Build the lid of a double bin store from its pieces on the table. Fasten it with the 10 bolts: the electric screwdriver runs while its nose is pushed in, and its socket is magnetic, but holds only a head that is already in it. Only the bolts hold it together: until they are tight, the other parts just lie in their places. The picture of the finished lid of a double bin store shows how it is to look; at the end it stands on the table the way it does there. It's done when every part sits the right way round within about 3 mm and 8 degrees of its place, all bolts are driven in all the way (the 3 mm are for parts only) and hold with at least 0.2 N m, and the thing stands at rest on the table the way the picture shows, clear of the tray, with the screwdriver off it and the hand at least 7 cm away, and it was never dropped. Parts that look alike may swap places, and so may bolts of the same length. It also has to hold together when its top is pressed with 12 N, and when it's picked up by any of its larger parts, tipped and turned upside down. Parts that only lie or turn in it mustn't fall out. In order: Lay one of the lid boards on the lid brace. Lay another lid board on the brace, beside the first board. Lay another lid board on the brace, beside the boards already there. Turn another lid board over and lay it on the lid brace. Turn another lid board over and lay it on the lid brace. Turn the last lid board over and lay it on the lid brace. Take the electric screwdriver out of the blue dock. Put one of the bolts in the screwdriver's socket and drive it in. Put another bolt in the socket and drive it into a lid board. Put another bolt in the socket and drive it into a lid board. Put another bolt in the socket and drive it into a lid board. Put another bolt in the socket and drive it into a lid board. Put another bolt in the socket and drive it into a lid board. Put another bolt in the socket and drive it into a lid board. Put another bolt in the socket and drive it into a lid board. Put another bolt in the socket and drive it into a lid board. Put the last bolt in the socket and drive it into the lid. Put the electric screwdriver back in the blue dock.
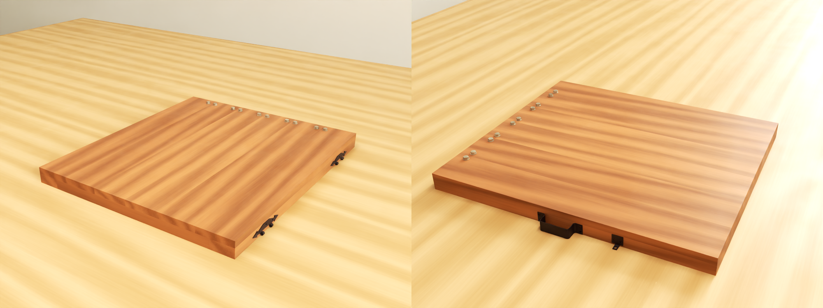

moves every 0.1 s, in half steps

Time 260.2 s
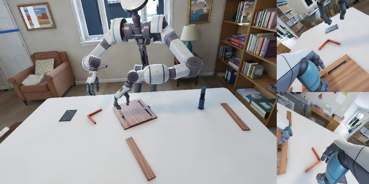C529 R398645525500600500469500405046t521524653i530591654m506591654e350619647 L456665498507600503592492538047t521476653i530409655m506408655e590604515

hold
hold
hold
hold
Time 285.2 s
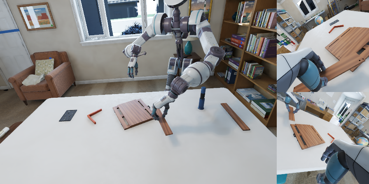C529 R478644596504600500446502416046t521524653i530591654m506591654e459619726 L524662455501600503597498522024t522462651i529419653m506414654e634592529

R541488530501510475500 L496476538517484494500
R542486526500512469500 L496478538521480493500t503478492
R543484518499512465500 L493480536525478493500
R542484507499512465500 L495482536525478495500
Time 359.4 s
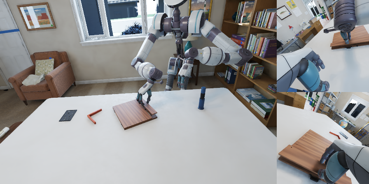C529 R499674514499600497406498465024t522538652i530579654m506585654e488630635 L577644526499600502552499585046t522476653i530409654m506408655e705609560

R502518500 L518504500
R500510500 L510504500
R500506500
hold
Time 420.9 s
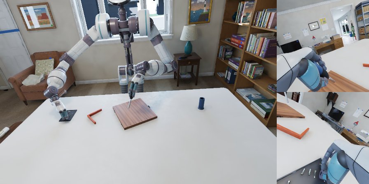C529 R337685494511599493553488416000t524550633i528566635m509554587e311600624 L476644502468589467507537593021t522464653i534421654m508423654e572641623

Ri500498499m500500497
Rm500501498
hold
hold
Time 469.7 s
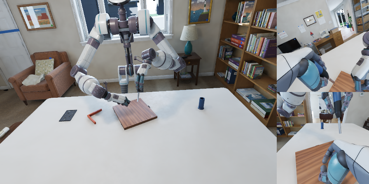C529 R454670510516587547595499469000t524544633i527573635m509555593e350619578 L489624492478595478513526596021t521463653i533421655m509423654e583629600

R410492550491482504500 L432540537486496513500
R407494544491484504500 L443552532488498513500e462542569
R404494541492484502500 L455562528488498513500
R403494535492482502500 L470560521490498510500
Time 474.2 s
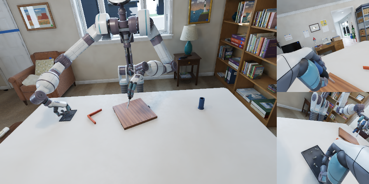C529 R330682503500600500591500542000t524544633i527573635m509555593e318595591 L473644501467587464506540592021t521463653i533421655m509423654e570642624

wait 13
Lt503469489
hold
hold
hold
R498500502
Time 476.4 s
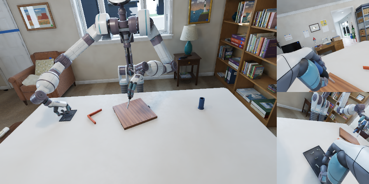C529 R329683505499600500591501542000t524544633i527573635m509555593e317595593 L473644501467587464506540592021t522463653i533421655m509423654e570642624

R496504509
R496504509e493494506
R496504509
R496504509
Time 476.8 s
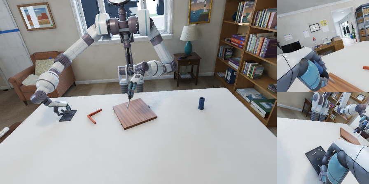C529 R328684507499600500591501542000t524544633i527573635m509555593e316594594 L473644501467587464506540592021t522463653i533421655m509423654e570642624

R496504511
R494502511
R494504509
R497506507
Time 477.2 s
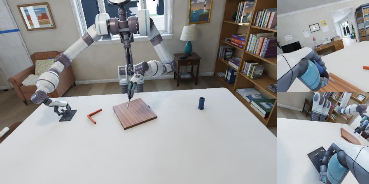C529 R327685509500600500591500542000t524544633i527573635m509555593e315594596 L473644501467587464506540592021t522463653i533421655m509423654e570642623

R500508502
R500510500
R500510500
R500510500
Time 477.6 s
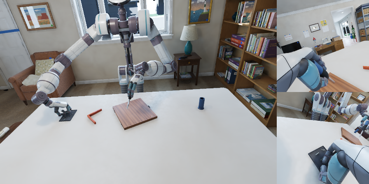C529 R327687509500600500591500542000t524544633i527573635m509555593e316595596 L473644501467587464506540592021t522463653i533421655m509423654e570642624

R500508500
R504504501
R500500500
hold
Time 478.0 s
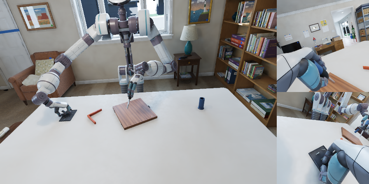C529 R327688509499600500591501542000t524544633i527573635m509555593e316595596 L473644501467587464506540592021t522463653i533421655m509423654e570642623

hold
hold
Rt501499500
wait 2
R504502499
R510502500
R514500497
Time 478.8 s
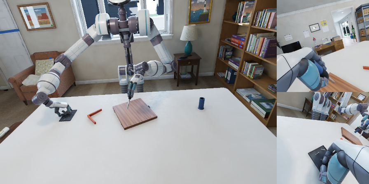C529 R328688509499600500591500542000t525543633i527573635m509555593e316595596 L473644501467587464506540592021t522463653i533421655m509423654e570642624

R513500495
R513500493t499500500
R511500494
R507500494 Lt502469489
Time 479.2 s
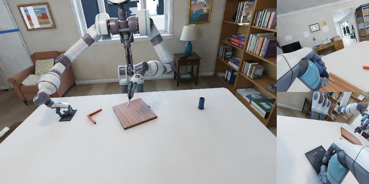C529 R331688508499600500591500542000t524543633i527573635m509555593e317596595 L473644501467587464506540592021t522463653i533421655m509423654e570642624

R502498498
R500492500
R500482500
R508476482
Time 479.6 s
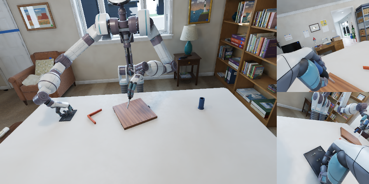C529 R331686507499600500591501542000t524543633i527573635m509555593e316595595 L473644501467587464506540592021t521463653i533421655m509423654e570642623

R518474461
R517482464
R507492484
hold
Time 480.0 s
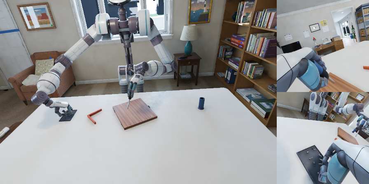C529 R334682501500600500591500542000t524543633i527573635m509555593e319595590 L473644501467587465506539592021t521463653i533421655m509423654e570642624

R498500502 Lt503469489
hold
hold
hold
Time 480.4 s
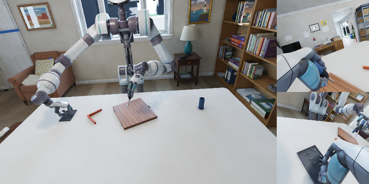C529 R334682501500600500591500542000t524543633i527573635m509555593e319595590 L473644501467587464506540592021t521463653i533421655m509423654e570642624

hold
hold
hold
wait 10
Lt504469489
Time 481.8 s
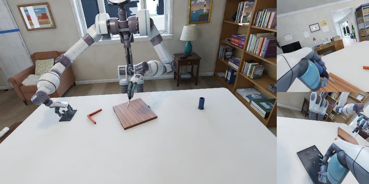C529 R334682501500600500591500542000t524543633i527573635m509555593e319595590 L473644501467587464506540592021t521463653i533421655m509423654e570642623

hold
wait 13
Lt503469489
hold
R498500500500502500500
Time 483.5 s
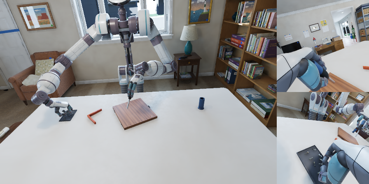C529 R334682501500600500591500542000t524543633i527573635m509555593e319595590 L473644501467587464506540592021t522463653i533421655m509423654e570642623

R496500501500504500500
R494500501500510500500
R492500502500516500500
R492500502500522500500
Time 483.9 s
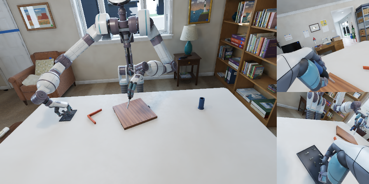C529 R333682501499600500594500535000t524543633i527573635m509555593e318595592 L473644501467587465506540592021t522463653i533421655m509423654e571642623

R492500502500528498500
R493500504500534498500
R492498502500536500500
R495498503500536500500
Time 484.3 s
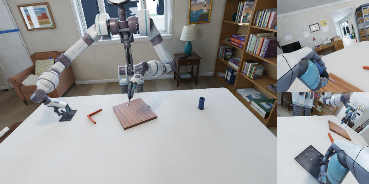C529 R331682502500600501599500512000t524543633i527573635m509555593e315595598 L473644501467587464506540592021t522463653i533421655m509423654e571642623

R492500502498536500500e478488539
R494500501498538498500
R494500501498538498500
R495500503498536498500
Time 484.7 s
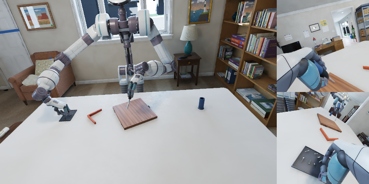C529 R330682502500600501599500484000t524543633i527573635m509555593e311593606 L473644501467587465506540592021t522463653i533421655m509423654e571642623

R495500503498536498500
R492500502500536500500
R492500502500534500500
R493500504498530500500
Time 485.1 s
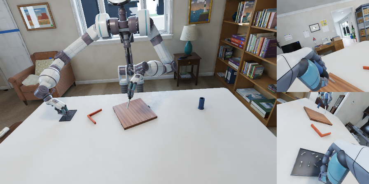C529 R329682502500600501591500458000t524543633i527573635m509555593e308591614 L473644501467587464506540592021t522463653i533421655m509423654e571642623

R493500504498524500500
R493500504498516498500
R492500502498510498500
R496500501500506500500
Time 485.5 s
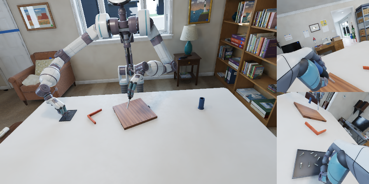C529 R327682503501600500584500446000t524543633i527573635m509555593e306589618 L473644501467587464506540592021t522463653i533421655m509423654e571642623

hold
hold
hold
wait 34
R503502503
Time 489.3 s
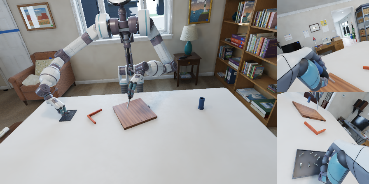C529 R327682503500600501584500445000t524543633i527573635m509555593e306589618 L473644501467587464506540592021t522463653i533421655m509423654e570642623

R506504507
R506504509
R504502509
R504502509
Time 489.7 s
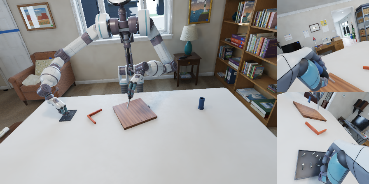C529 R328683505500600501584500445000t524543633i527573635m509555593e305589620 L473644501467587464506540592021t522463653i533421655m509423654e570642623

R506504509498500498500
R506504509
R504504509
R506504509
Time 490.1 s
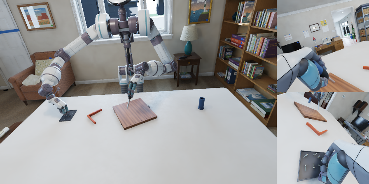C529 R329684507501600500584499445000t524543633i527573635m509555593e305588621 L473644501467587464506540592021t522463653i533421655m509423654e571642623

R506504509
R506504509
R506504509
R505508505
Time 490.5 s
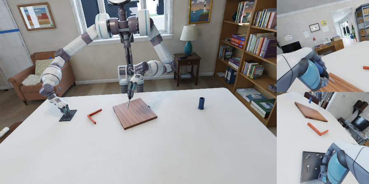C529 R330685508501600500584499445000t524543633i527573635m509555593e304588623 L473644501467587464506540592021t522463653i533421655m509423654e570642623

R500510502
R500512500
R500510500
R500508500
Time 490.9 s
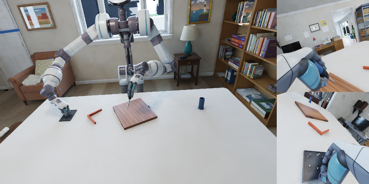C529 R331687509501600500584499445000t524543633i527573635m509555593e305590623 L473644501467587465506540592021t522463653i533421655m509423654e570642623

R500504500
R502502500
R503500497
R505500497e499496494
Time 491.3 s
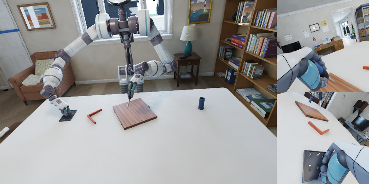C529 R331688508501600500584499445000t524543633i527573635m509555593e306590622 L473644501467587464506540592021t522463653i533421655m509423654e570642623

R505500497
R505498497
R505500497
R505500495
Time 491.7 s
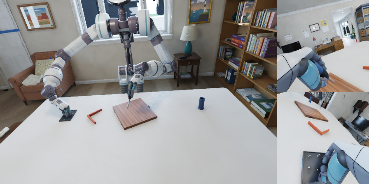C529 R332688508501600500584499445000t524543633i527573635m509555593e306590621 L473644501467587464506540592021t522463653i533421655m509423654e570642623

hold
R503500497
hold
R500496500
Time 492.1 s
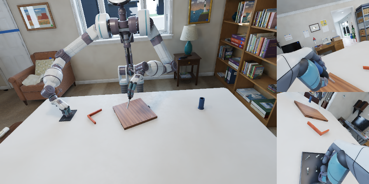C529 R333688507501600500584499445000t524543633i527573635m509555593e306590621 L473644501467587464506540592021t522463653i533421655m509423654e570642623

R500490502
R500488502
R498490500
R495492495
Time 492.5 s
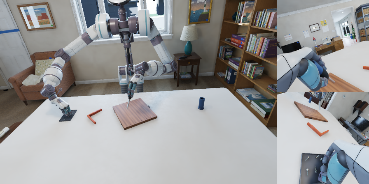C529 R333686507501600500584499445000t524543633i527573635m509555593e305589621 L473644501467587464506540592021t522463653i533421655m509423654e570642623

R494494491
R494494491
R494494491
R494494491
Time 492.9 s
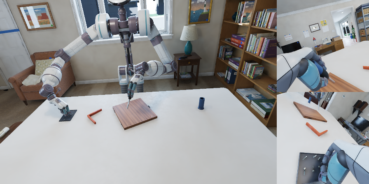C529 R331684505501600500584499445000t524543633i527573635m509555593e305589620 L473644501467587464506540592021t522463653i533421655m509423654e570642623

R494496493
R494496493
R494496491
R494496491
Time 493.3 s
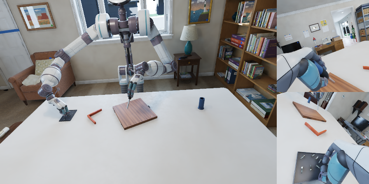C529 R330683503501600500584499445000t524543633i527573635m509555593e306590619 L473644501467587464506540592021t522463653i533421655m509423654e570642623

R496496491
R496496491
R494496493
hold
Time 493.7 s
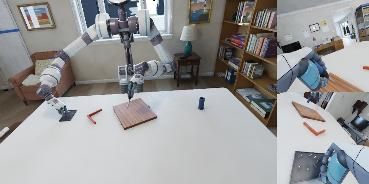C529 R329682501501600500584499445000t524543633i527573635m509555593e306590617 L473644501467587464506540592021t522463653i533421655m509423654e570642623

hold
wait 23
Lt502469489
hold
hold
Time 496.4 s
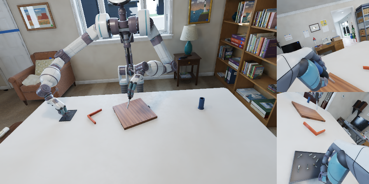C529 R329682501501600500584499445000t524543633i527573635m509555593e306590617 L473644501467587464506540592021t521463653i533421654m509423654e570642623

hold
hold
Lt503469489
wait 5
R500500500500502498500
R501502504499510496500
R502506510498518492500
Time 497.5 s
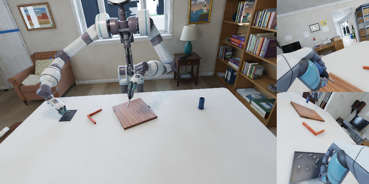C529 R329683502502600500582498443000t524543633i527573635m509555593e306590618 L473644501467587465506540592021t521463653i533421654m509423654e570642623

R501506512496522491500
R501504512496522493500
R502504512496522493500
R502506510496522491500
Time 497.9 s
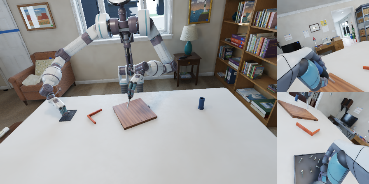C529 R329683504508600497571492430000t524543633i527573635m509555593e305589625 L473644501467587464506540592021t521463653i533421654m509423654e571642623

R502508512496522491500
R500506510496522493500e491488524 Lt504469489
R500504510496520493500
R502508508499514494500
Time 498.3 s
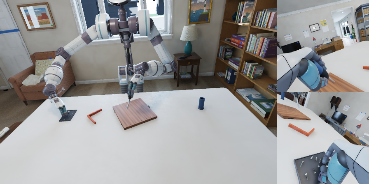C529 R330685506513599493558486420000t524543633i527573635m509555593e303587630 L473644501467587465506539592021t521463653i533421655m509423654e571642623

R501510504
R502512502
R500512500
R500510498
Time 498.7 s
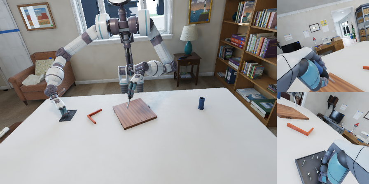C529 R330687507514599492556486418000t524543633i527573635m509555593e304588631 L473644501467587464506540592021t522463653i533421655m509423654e570642623

R500510500
R500500502
hold
hold
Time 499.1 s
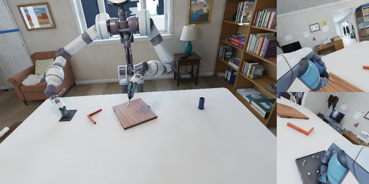C529 R330687507514599493556486418000t524544633i527573635m509555593e304588631 L473644501467587465506539592021t522463653i533421655m509423654e570642623

hold
hold
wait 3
R498494498t500500501
R498490498t500501500i500499500
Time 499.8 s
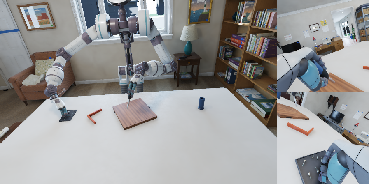C529 R330687507514599492556486418000t524543633i527573635m509555593e304588631 L473644501467587464506540592021t522463653i533421655m509423654e570642623

R495484497
R491482496t501504498i501496498m500500497
R483484489t501506498i501495498m500499496
R478488484t500500501i500500501m500500501
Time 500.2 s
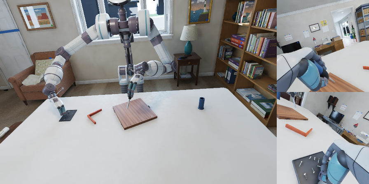C529 R328684505514599492556486418000t525547632i528569634m509554590e303587631 L473644501467587464506540592021t522463653i533421655m509423654e570642623

R478494484
R483494489
hold
R498498498t500499500
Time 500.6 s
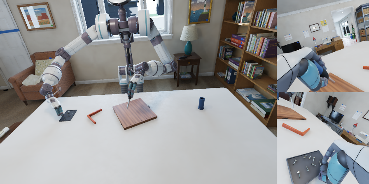C529 R325682503514599492556485418000t524545634i527571636m509554593e303588629 L473644501467587464506540592021t522463653i533421655m509423654e570642623

hold
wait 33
Rt500499500i500502500
R505502503
R508504507500502500500
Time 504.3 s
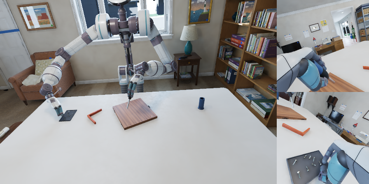C529 R325682503514599492556486418000t524544634i527573636m509555593e304588629 L473644501467587464506540592021t522463653i533421655m509423654e570642623

R508504507
R508502507498504500500
R509504506
R509504506500502500500
